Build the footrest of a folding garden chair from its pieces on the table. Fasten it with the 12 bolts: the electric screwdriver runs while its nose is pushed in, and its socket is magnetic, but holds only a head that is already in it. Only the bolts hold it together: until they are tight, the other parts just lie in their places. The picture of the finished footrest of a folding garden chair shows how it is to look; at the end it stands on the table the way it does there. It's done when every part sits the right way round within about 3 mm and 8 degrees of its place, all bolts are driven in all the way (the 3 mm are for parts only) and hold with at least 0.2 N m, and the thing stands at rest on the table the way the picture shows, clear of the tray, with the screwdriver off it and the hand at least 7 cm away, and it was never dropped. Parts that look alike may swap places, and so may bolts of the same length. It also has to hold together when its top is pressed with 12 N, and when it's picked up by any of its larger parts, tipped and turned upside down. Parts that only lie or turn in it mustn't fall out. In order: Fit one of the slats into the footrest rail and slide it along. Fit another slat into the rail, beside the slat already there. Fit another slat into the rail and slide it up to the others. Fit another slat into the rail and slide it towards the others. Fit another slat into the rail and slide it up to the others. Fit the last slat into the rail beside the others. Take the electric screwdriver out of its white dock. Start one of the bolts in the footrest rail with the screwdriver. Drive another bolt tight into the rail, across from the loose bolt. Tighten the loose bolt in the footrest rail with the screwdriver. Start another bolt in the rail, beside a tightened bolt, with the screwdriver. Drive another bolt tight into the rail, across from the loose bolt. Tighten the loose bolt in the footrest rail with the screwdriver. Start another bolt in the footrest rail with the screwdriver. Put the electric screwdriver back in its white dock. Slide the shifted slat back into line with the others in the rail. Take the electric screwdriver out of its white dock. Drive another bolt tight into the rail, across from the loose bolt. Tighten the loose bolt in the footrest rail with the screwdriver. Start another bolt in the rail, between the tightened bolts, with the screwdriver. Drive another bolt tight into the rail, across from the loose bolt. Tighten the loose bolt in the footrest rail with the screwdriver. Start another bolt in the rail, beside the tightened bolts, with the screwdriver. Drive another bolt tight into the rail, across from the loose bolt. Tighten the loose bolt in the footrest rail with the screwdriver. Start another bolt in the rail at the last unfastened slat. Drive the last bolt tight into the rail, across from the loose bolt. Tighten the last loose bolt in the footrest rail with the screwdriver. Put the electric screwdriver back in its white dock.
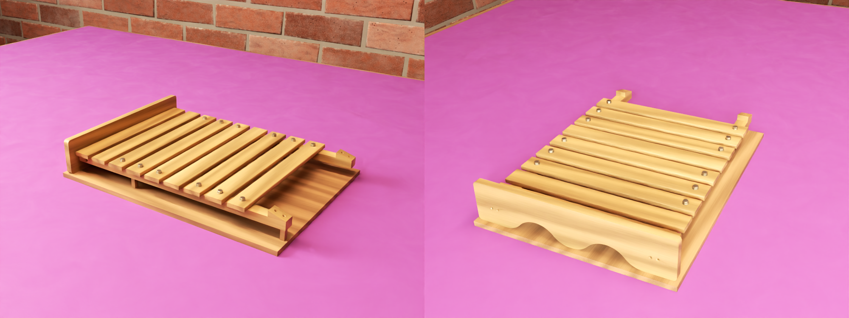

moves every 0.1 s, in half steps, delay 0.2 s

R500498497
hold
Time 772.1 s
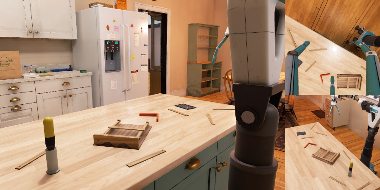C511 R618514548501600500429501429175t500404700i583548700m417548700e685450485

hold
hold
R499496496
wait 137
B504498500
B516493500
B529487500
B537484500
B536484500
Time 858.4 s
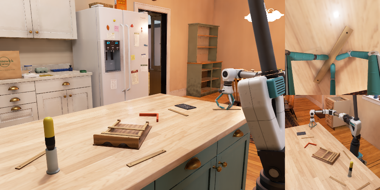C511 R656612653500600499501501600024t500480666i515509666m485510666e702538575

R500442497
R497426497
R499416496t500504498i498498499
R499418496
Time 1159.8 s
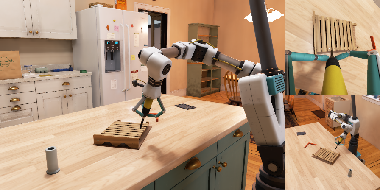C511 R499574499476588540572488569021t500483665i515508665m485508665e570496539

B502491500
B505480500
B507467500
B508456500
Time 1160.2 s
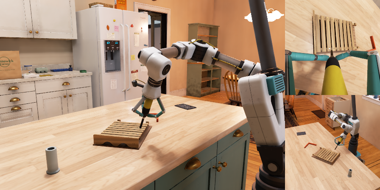C511 R499575501477588541572487569021t500483665i515508665m485508665e572496542

B510448500
B512443500
B514440500
B514438500
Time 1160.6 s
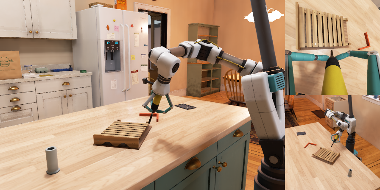C511 R514573522476588540572489569021t500483665i515508665m485508665e585495562

B514438500
B513438500
B513439500
B511443500
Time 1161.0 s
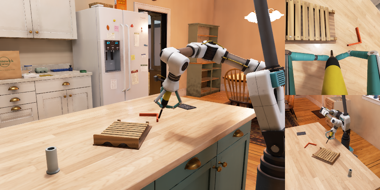C511 R527574543477588541572487569021t500483665i515508665m485508665e599496583

B510451500
B508461500
B506473500
B503486500
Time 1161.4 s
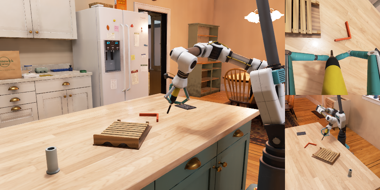C511 R542573564476588540572489569021t500483665i515508665m485508665e611496602

hold
hold
hold
hold
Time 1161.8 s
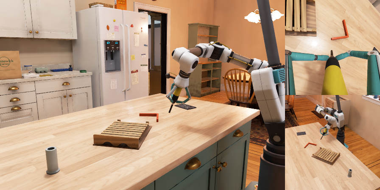C511 R540575564477588541572487569021t500483665i515508665m485508665e612496602

hold
hold
hold
hold
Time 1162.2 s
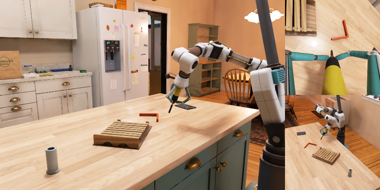C511 R542574566476588540572488569021t500483665i515508665m485508665e614495606

hold
hold
hold
hold
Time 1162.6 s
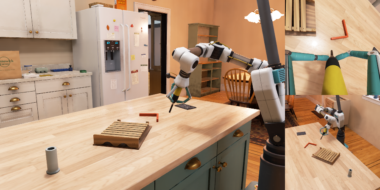C511 R541574564477588541572487569021t500483665i515508665m485508665e612496604

hold
R511492506 B500501500
hold
hold
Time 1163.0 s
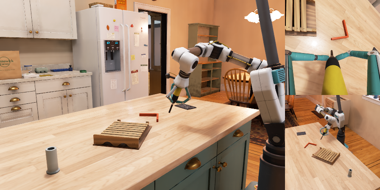C511 R543574567476588540572488569021t500483665i515508665m485508665e614495606

hold
hold
hold
hold
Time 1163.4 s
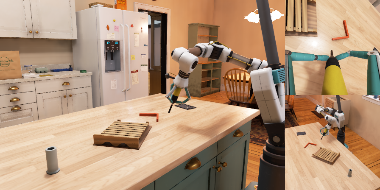C511 R540575563477588541572487569021t500483665i515508665m485508665e612496603

hold
hold
hold
hold
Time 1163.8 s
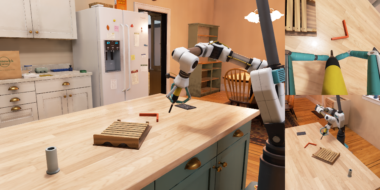C511 R542574566476588540572488569021t500483665i515508665m485508665e613496605

hold
hold
R503496500
hold
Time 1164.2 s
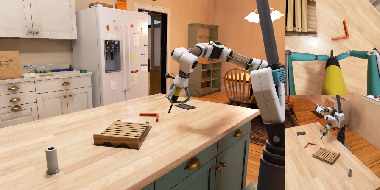C511 R540574564477588541572487569021t500483665i515508665m485508665e612496604

hold
hold
hold
hold
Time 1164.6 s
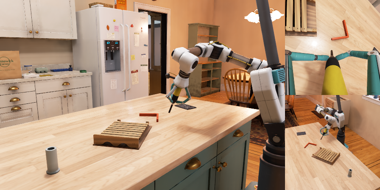C511 R542574565476588540572488569021t500483665i515508665m485508665e613496605

hold
hold
hold
hold
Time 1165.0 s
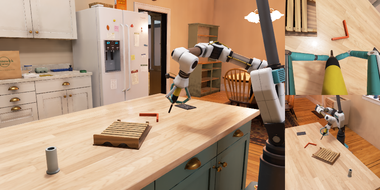C511 R541574565476588540572488569021t500483665i515508665m485508665e612496604

hold
hold
hold
hold
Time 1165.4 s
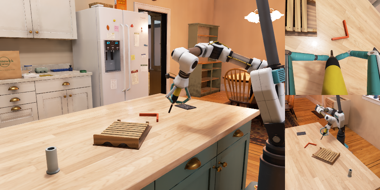C511 R541574565476588540572488569021t500483665i515508665m485508665e612496604

hold
hold
Ri480487484
hold
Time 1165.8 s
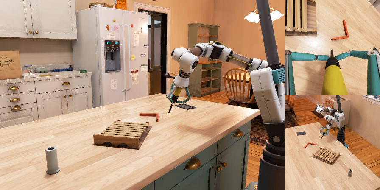C511 R541574565476588540572488569021t500483665i515508665m485508665e612496604

hold
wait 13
R503496500
R516492512501498510500
R531486529501494520500i479488485
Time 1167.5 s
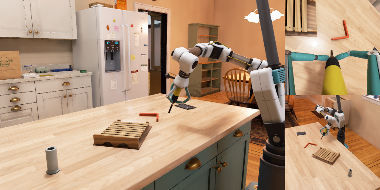C511 R541574565476588540572488569021t500483665i515508665m485508665e612496604

R550484557503490531500
R564486582503488537500
R569494604500486537500
R569500613498486534500
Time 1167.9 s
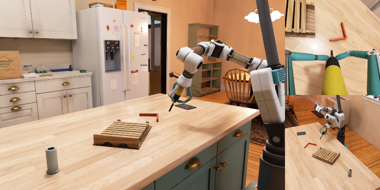C511 R545573571464584541570495571021t500483665i515508665m485508665e621491616

R566506615495486528500
R564510616494488524500e637522627
R559512616491488521500
R552514614489488518500e661546615
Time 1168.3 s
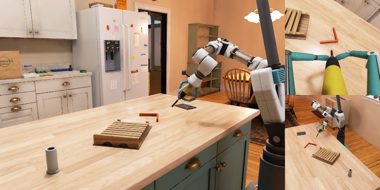C511 R555572590445575536563510577021t500483665i515508665m485508665e642491638

R549514614486488515500
R550512613485488513500e687564590
R551512617484488512500
R548512620481488511500e701572551
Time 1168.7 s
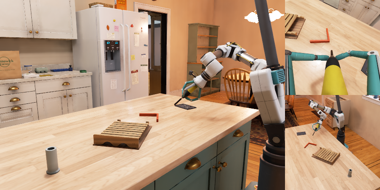C511 R563575609434571527556522580021t500483665i515508665m485508665e669500656

R545514622477488510500
R542514625474490507500t500521486
R542514625471490506500
R541514626468490506500
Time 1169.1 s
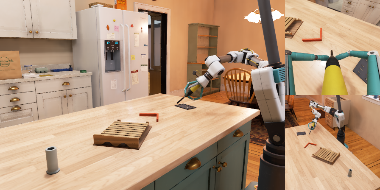C511 R571577629428568514548535580021t500483665i515508665m485508665e701512663

R541514626464490505500
R539516628461490504500
R536520627456492504500
R532528626453492504500
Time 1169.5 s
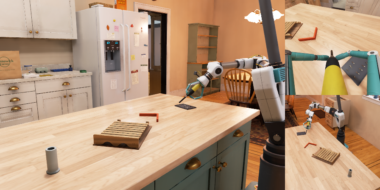C511 R578581649427568496543551574021t500483665i515508665m485508665e720524662

R531532624446492502500
R531534621442492500500
R528538608439494500500e447558515
R523542594440496501500
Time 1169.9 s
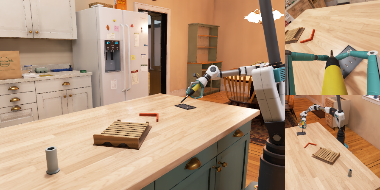C511 R583587670427563474540570558021t500483665i515508665m485508665e721536662

R515536569450498501500
R509526547463500500500
R506510522480500499500
hold
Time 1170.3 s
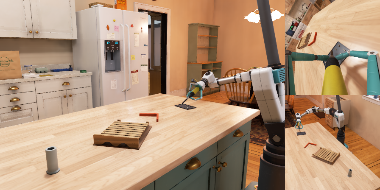C511 R587593684428551452539586533021t500483665i515508665m485508665e711544664

R500500500499500498500
hold
hold
Rt500521487
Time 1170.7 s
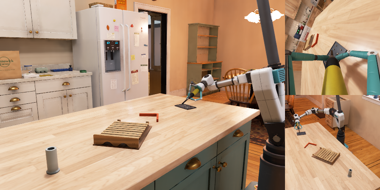C511 R588594686428548449539588527021t500483665i515508665m485508665e708545664

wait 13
R499498498503500500500
R498504501504500502500
R497508503507500502500
R495510504508500503500
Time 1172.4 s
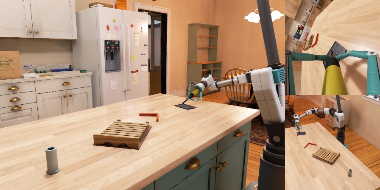C511 R588595686428548449539588528021t500483665i515508665m485508665e708546664

R497508503
R500504500504500502500
hold
R500496497
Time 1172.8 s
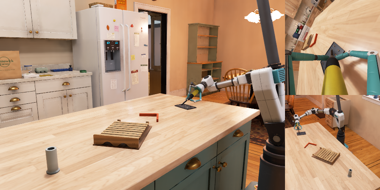C511 R587597687427548451537588531021t500483665i515508665m485508665e708547664

R500494497
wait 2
R500496497
R500500497
R500502497
R500504497
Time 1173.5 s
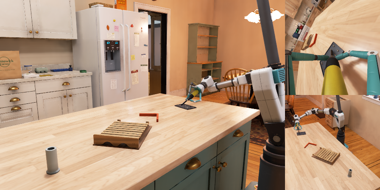C511 R587598688427548451536588531021t500483665i515508665m485508665e708547664

R502504499
R503504497
R502506499
R500494497
